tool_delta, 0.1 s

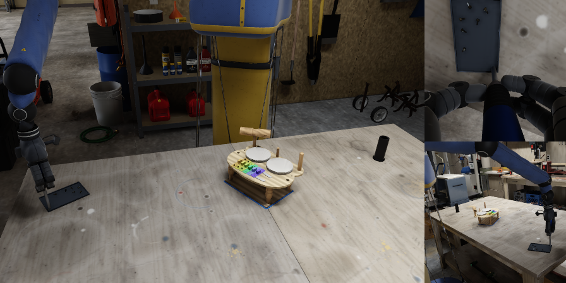R -560 690 913, 1 100 -7, 63 -6 -77, 14, tips 0 -20 157, 15 16 159, -15 16 160. Base. Camera 793, 0 50 87, 100 0 0

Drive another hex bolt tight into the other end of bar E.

R501500493500500510487t500516492i500484491m500486492 B500500500
